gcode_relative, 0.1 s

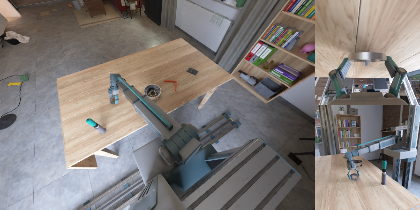R 695 221 33, -14 45 -88, -96 -29 0, 89. Base. Camera 14 136 844, 45 -26 -85, -50 -87 0

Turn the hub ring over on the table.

G91 G1 X0.4 Y-0.4 Z-2.9 A3.6 B0.8 C-0.2 S76.0
